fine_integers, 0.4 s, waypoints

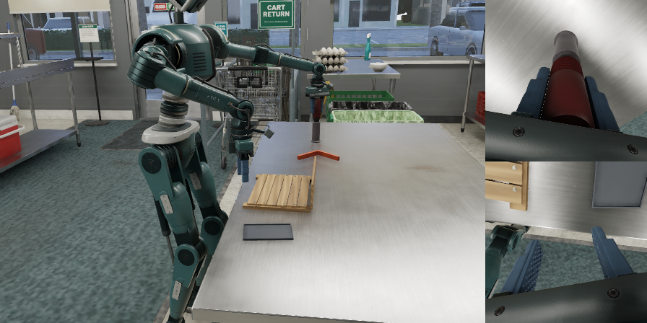R 373 -336 153, 0 0 -100, 50 -87 0, 56. L 456 619 160, -1 0 -100, -76 -65 1, 37. Base. Camera 778 -1577 631, -29 90 -32, 95 30 -2
37268,-33645,15294,-30326,-8053,-26,5633,45605,61948,16009,28548,-13047,-178,3722,0,0,0

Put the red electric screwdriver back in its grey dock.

37295,-33604,15288,-30331,-8055,-7,5633,45781,62056,15604,28555,-13043,-86,6222,5,2,-2
